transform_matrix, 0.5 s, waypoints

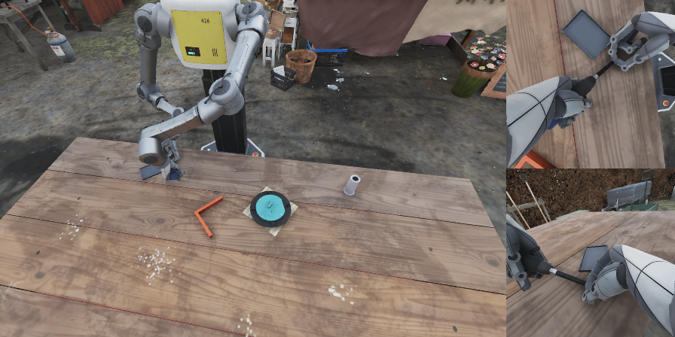R 481 -127 8, 61 35 -71, 49 -87 -1, 0, tips 19 45 123, 20 56 123, 7 48 68, -12 46 60. L 560 -10 56, -45 64 -62, -19 61 77, 0, tips 25 -81 122, 25 -82 98, 5 -51 83, -12 -38 77. Base. Camera 1152 409 870, -62 -12 -78, -16 99 -2
right matrix: 0.624 0.488 0.611 0.481 0.339 -0.873 0.351 -0.127 0.704 -0.012 -0.710 0.008; gripper: 0.000; thumb: 0.019 0.045 0.123; index: 0.020 0.056 0.123; middle: 0.007 0.048 0.068; ring: -0.012 0.046 0.060
left matrix: -0.873 -0.188 -0.450 0.560 -0.463 0.611 0.642 -0.010 0.154 0.769 -0.620 0.056; gripper: 0.000; thumb: 0.025 -0.081 0.122; index: 0.025 -0.082 0.098; middle: 0.005 -0.051 0.083; ring: -0.012 -0.038 0.077
base: 0.000 0.000 0.000

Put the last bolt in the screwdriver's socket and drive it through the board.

right matrix: 0.621 0.489 0.612 0.482 0.339 -0.872 0.353 -0.125 0.706 -0.012 -0.708 0.011; thumb: 0.020 0.055 0.118; index: 0.022 0.047 0.118
left matrix: -0.888 -0.185 -0.421 0.564 -0.442 0.597 0.669 -0.010 0.127 0.780 -0.613 0.064; thumb: 0.028 -0.096 0.109; index: 0.025 -0.077 0.096; middle: 0.005 -0.050 0.079; ring: -0.012 -0.040 0.070
